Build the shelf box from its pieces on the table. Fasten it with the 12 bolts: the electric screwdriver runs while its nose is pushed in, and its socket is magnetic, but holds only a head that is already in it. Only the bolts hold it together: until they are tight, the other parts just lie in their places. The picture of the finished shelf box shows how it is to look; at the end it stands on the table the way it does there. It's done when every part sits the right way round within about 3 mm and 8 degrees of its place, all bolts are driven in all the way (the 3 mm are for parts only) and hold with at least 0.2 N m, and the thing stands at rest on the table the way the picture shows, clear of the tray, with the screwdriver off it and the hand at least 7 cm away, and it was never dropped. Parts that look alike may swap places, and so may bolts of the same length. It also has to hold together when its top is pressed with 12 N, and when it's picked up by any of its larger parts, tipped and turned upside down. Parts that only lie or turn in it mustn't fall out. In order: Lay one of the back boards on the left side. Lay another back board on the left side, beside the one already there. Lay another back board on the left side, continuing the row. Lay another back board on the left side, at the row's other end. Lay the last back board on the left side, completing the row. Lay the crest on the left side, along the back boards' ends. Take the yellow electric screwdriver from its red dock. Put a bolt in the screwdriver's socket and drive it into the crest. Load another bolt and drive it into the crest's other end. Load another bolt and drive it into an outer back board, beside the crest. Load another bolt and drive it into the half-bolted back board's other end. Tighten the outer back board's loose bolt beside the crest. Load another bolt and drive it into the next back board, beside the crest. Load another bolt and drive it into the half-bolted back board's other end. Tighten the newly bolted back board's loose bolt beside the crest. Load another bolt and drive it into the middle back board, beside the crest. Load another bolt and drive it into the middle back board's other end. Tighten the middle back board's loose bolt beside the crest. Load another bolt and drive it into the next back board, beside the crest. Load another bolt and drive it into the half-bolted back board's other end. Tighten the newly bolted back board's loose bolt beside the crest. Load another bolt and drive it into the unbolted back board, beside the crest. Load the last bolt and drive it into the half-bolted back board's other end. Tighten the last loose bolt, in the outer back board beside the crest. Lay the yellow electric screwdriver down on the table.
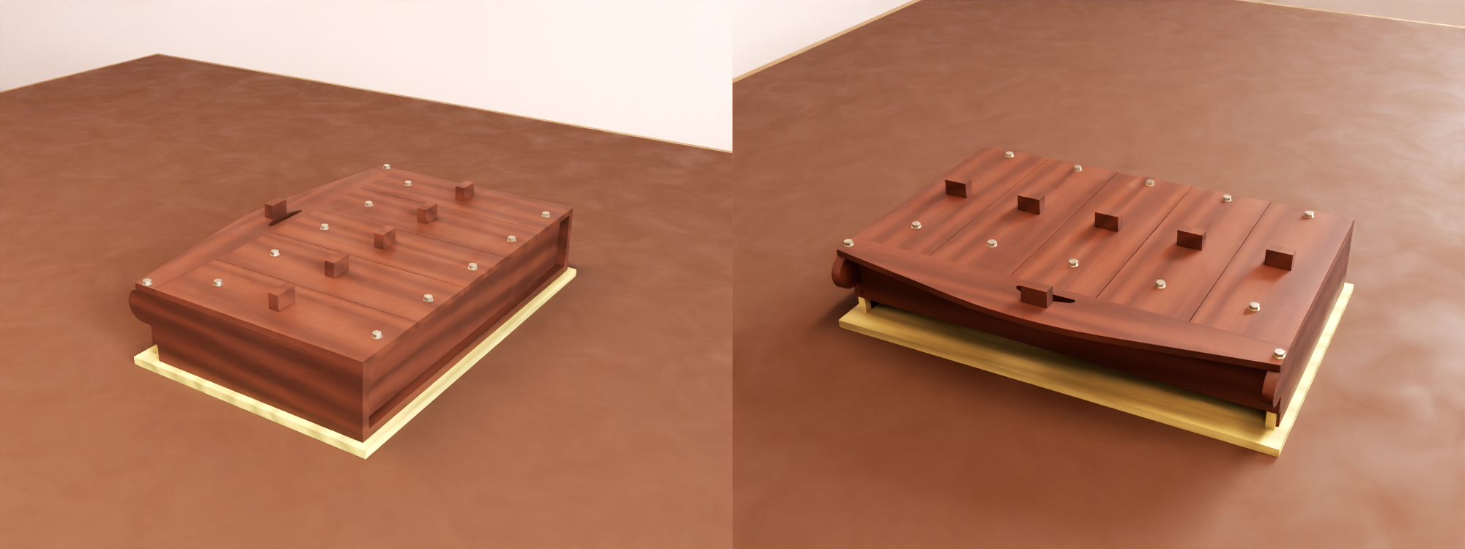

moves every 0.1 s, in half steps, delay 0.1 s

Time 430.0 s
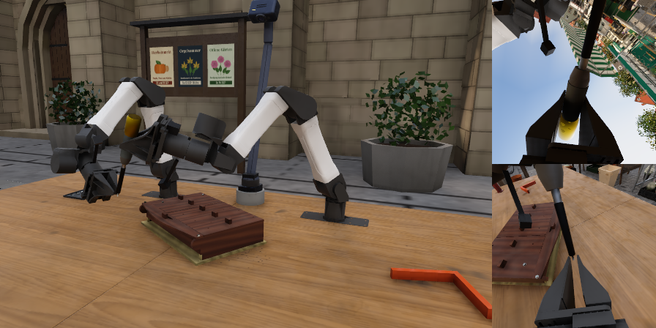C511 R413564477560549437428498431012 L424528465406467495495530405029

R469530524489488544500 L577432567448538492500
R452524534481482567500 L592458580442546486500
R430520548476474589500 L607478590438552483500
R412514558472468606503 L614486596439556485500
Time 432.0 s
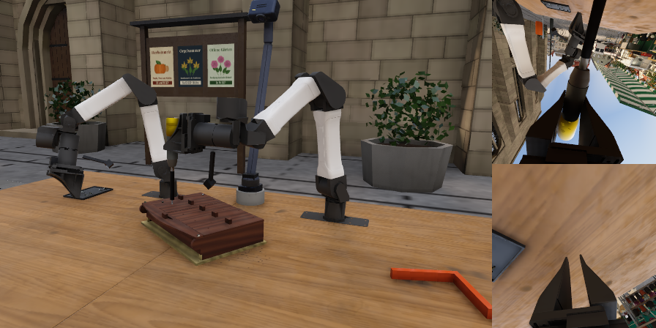C511 R357584535490594467559479422021 L448534484411497545455501411029

R436498659554426522500
R441494659555426515500
R449492653552430508500
R459496640548436501500
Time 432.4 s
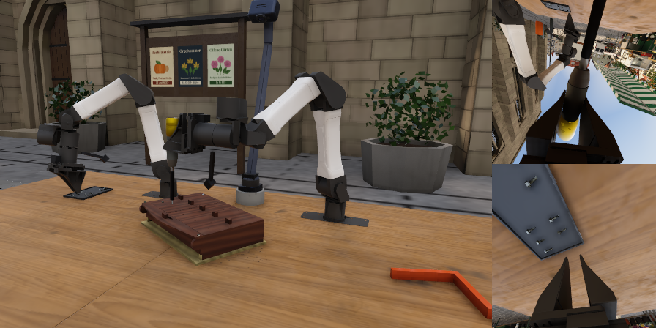C511 R348584555485598485580503440021 L448534484411497545455501411029

R474504614539450494500
R486514587528464490500
R496520556518478486500
R499524533511488486500
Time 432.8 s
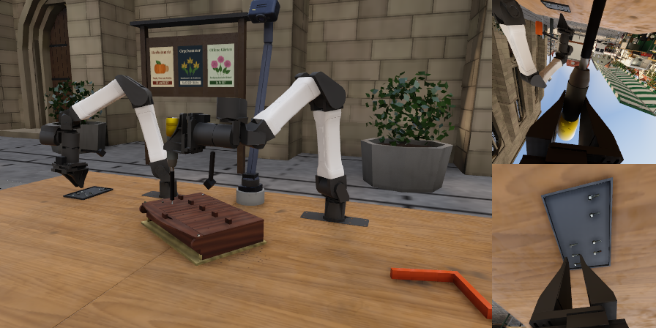C511 R345584571487599498590511458021 L448534484411497545455501411029

R499520518508492488500
R499514512505496491500
R498508510
hold
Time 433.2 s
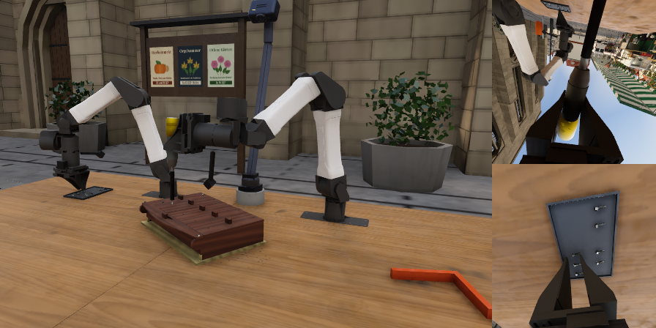C511 R345587573492600500592507461021 L448534484411497545455501411029

R497502508503498497500
hold
hold
hold
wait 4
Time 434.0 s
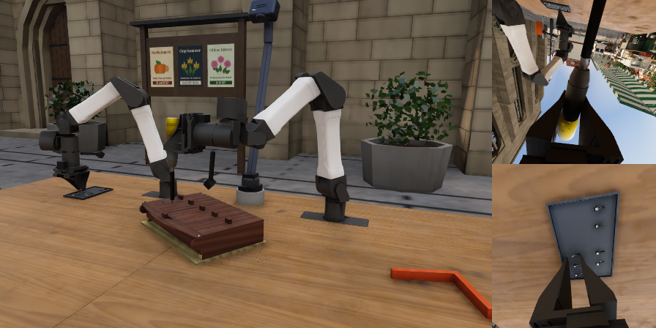C511 R345588573492600500592507461021 L448534484411497545455501410029

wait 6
R499502507 L499488494
R507506506501500493500 L498470496492500512500
R515512504500502489500 L498450501490500517500
R517514504 L498444501
R515514504500502489500
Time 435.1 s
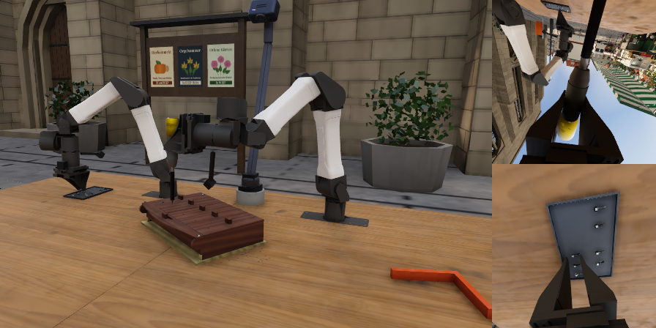C511 R345588573493600500592507461021 L448534484410497544455501410029

hold
hold
R511510504
hold
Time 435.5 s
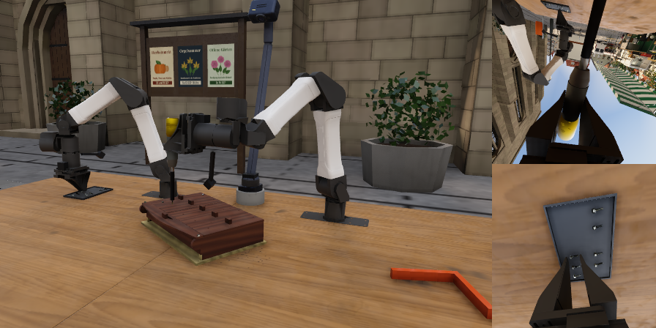C511 R346588573495600500592505461021 L448534485411497545455501411029

hold
hold
hold
hold
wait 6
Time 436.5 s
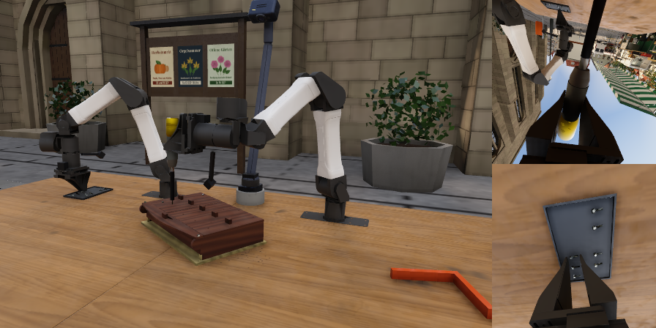C511 R346588573495600500592505461021 L448534485411497545455501411029

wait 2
R504512505
R496516506501502497500
R492520506499502498500
R492520506
R492518506499502498500
R492516506
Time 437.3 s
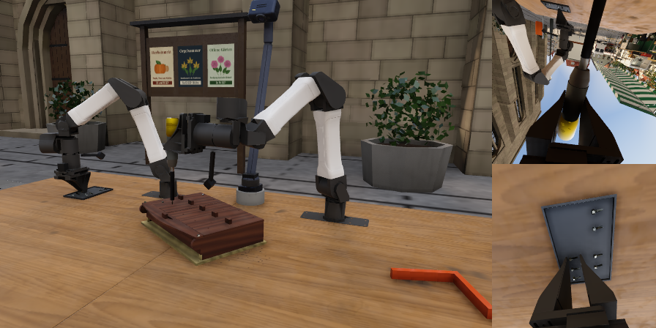C511 R347589573496600500592504461021 L448534485411497545455501411029

R493514503
hold
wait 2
R493512503
hold
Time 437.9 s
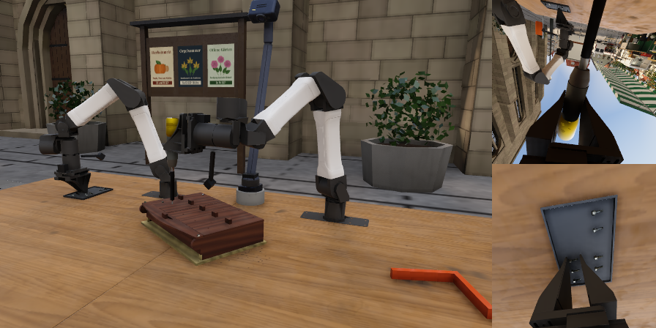C511 R347590573496600500592503461021 L448534485411497545455501411029

hold
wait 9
R493512503500502500497
hold
R495512502499502498497
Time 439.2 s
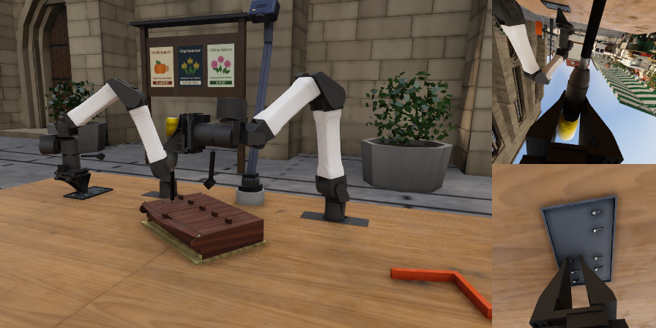C511 R346590573496600500592504461018 L448534485411497545455501411029

hold
R496512502499502498497
hold
R496512502499502498497
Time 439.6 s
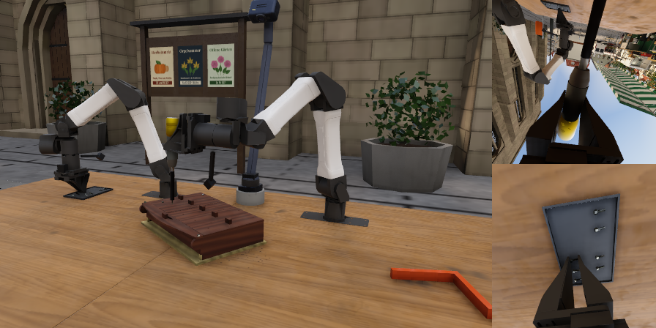C511 R346590573496600500592504461014 L448534485411497545455501411029

R499510503
R499506503
R496494502499504503500
R495478502500510509500
R496468502498526510500
R500462504497546512500
R505470507497572508500
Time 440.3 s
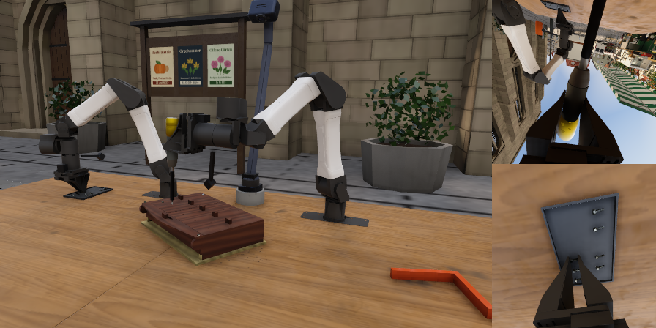C511 R346590573495600500591505458014 L448534485411497545455501411029

R510480507495598504500
R508488508494618501500
R506494504491634500500
R503500503490642498500
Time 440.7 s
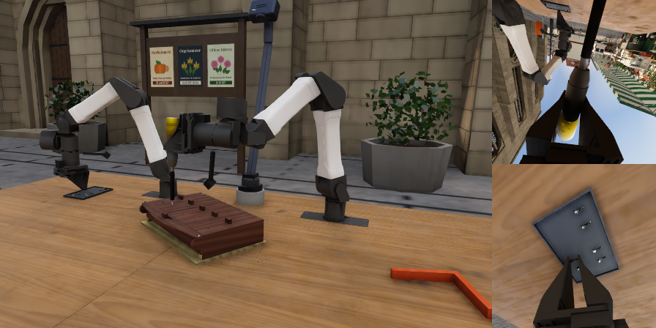C511 R347587574492600501569506428014 L448534485411497545455501411029

R500506500490644498500
R497508499491632495500
R491506500492616497500
R489508500494590496500
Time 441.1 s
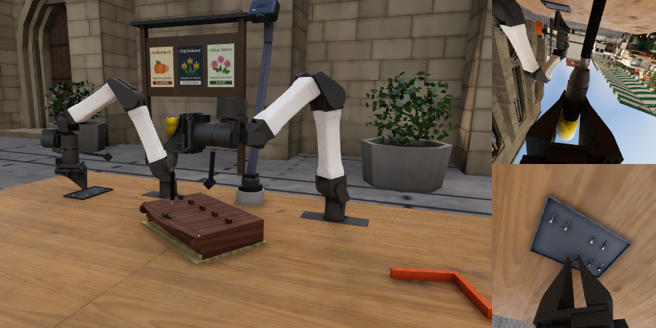C511 R347587576492600501517503401014 L448534485411497545455501411029

R492510501496564495500
R496512502498538495500
R498512501
R499510503
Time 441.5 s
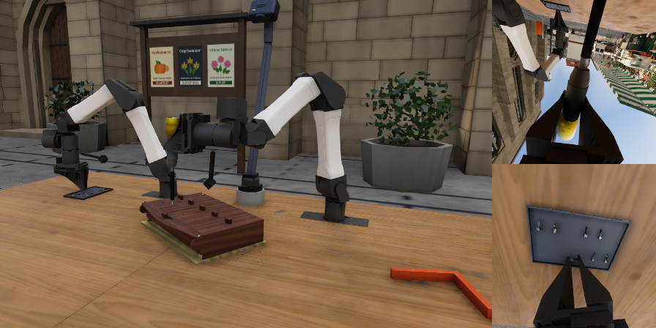C511 R345588576493600501488501401014 L448534485411497545455501411029

hold
hold
R498504505498504496500
hold
hold
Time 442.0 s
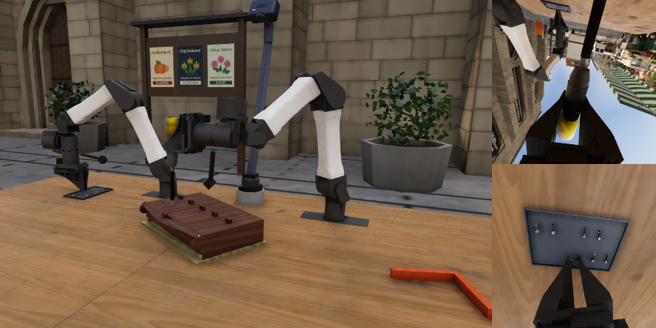C511 R346589576494600501486500401014 L448534485411497545455501411029

hold
L498448501490500517500
hold
hold
L499448498
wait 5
R499504503
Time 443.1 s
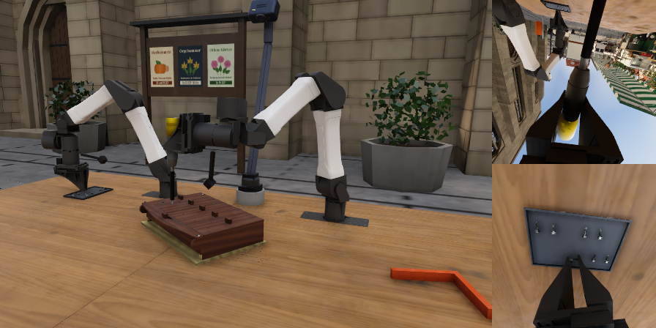C511 R346589576494600501486500401014 L448534485411497545455501411029

R499508503500502496500
R501510502
R501514502499502494500
R501514502
hold
R501510502499504494507
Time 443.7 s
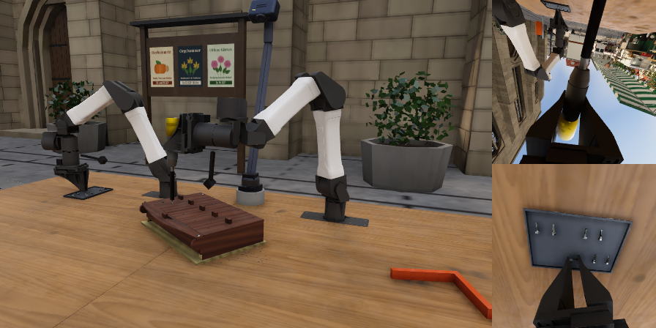C511 R346590576495600501486501401014 L448534485411497545455501411029

hold
hold
hold
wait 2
R496498502500502500500
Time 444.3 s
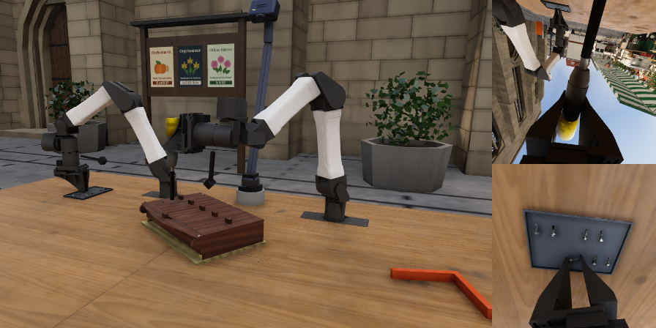C511 R346590576496600501486501401021 L448534485411497545455501411029

R491482504501500506500
R491470504502494510500
R495468504503478512500
R498468505505456511503
R499466507507430512503
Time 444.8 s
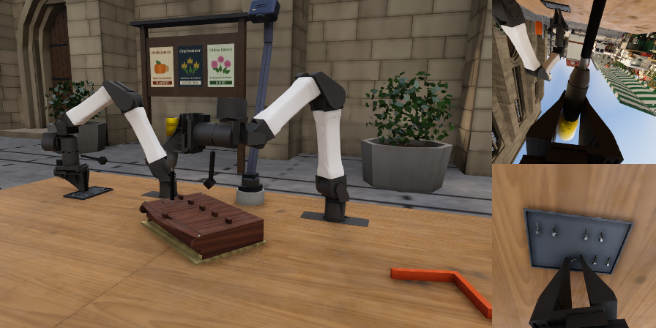C511 R346589576495600501489501401021 L448534485411497545455501411029

R502474510509404511497
R504482509512382508500
R501488508513368505497
R494490507513362505500
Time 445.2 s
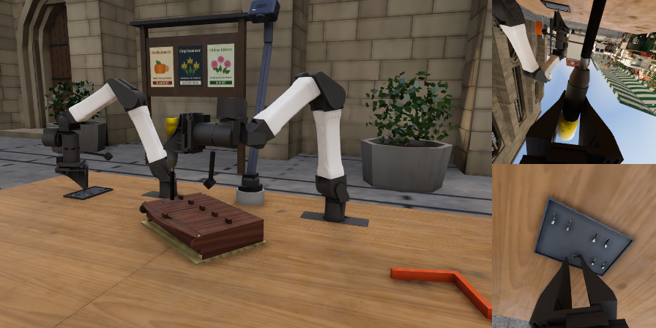C511 R347587576491600501525503403018 L448534485411497545455501411029

R486488504513358505497
R482488499513358505500
R478488494511362506497
R477490488511370506500
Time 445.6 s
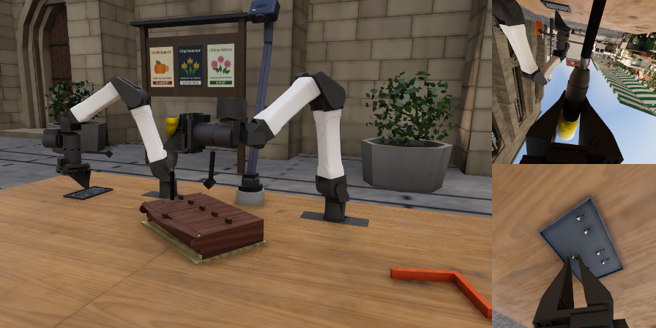C511 R347586577492600501575507434012 L448534485411497545455501411029

R480492485509386505500
R484496483507410506500
R490502482503436503500
R497514488502460499500
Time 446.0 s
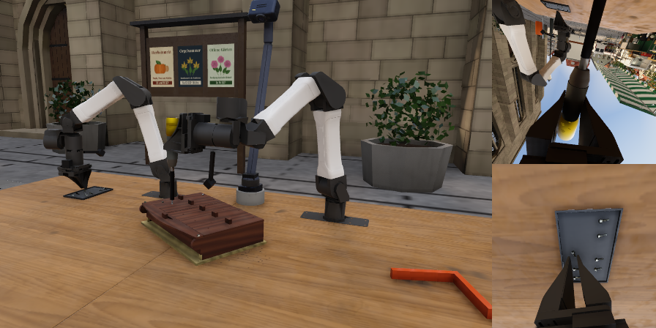C511 R346587575492600500597508476012 L448534485411497545455501411029

R500520491500478496503
R501518493
R501516493498494496497
hold
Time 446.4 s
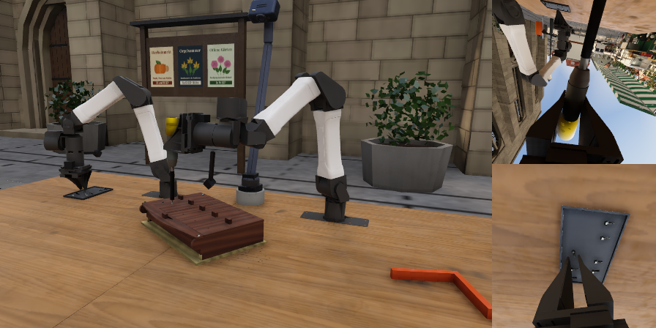C511 R346587575493600500599507486015 L448534485411497545455501411029

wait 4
R502516495499496498503
hold
hold
R502516495498496496497
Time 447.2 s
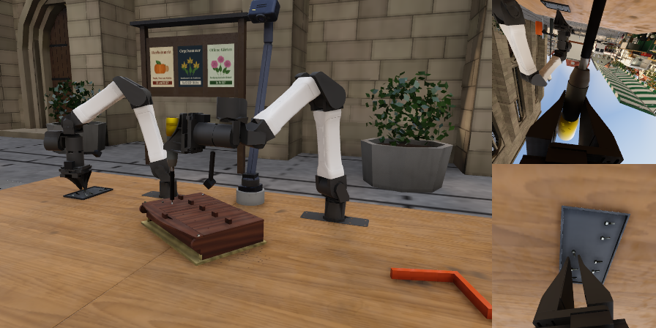C511 R346588575493600500599507486015 L448534485411497545455501411029

hold
hold
hold
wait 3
R502514495498496496503
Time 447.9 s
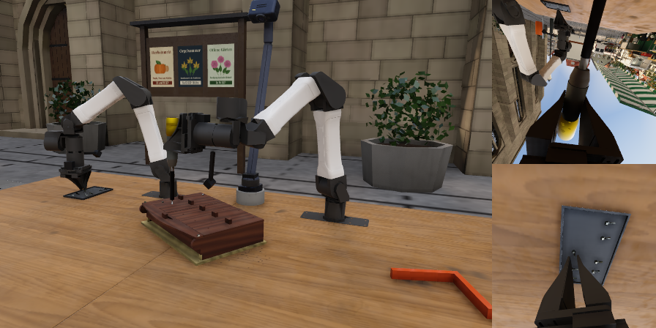C511 R346588575493600500599507486012 L448534485411497545455501411029

hold
R502514495498496496497
hold
hold
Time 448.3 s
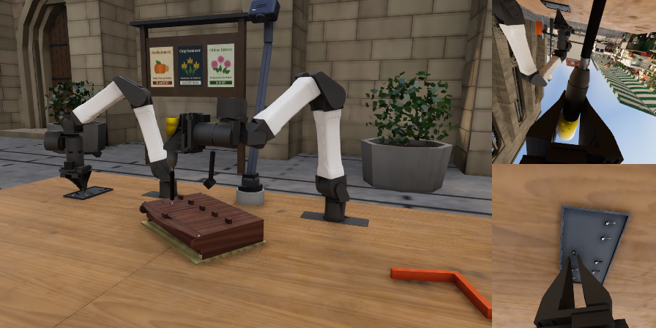C511 R346588575493600500599507486011 L448534485411497545455501411029

hold
hold
R499514494499496498500
R495514493499498498500
R490516493
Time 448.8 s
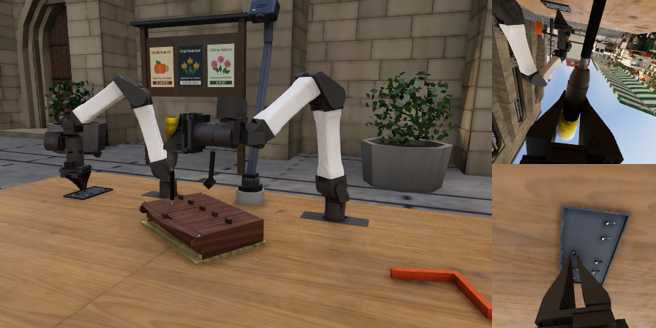C511 R346588575493600500599507487011 L448534485411497545455501411029

R490518493
R492520492501498497500
R490518493
R490516493500498500500
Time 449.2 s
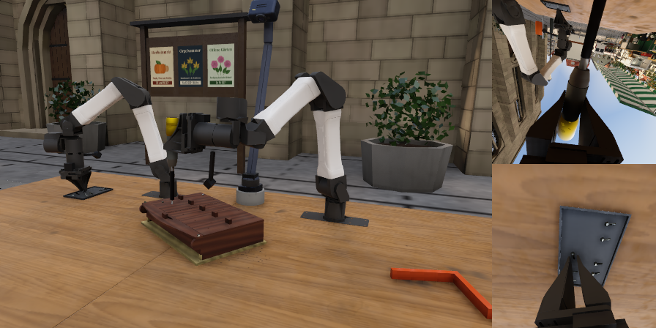C511 R346589575495600500599505487011 L448534485411497545455501411029

R490516493499498498500
R493514494
hold
hold
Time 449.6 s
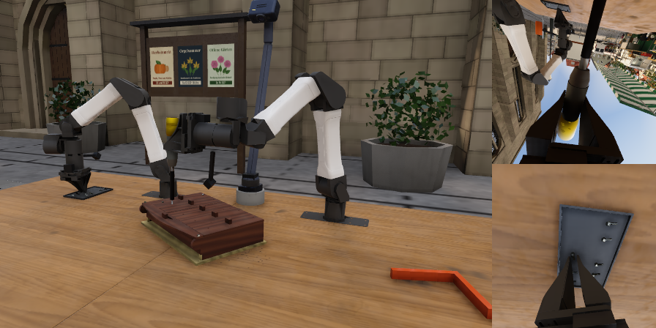C511 R346590574495600500599505487011 L448534485411497545455501411029

hold
hold
hold
hold
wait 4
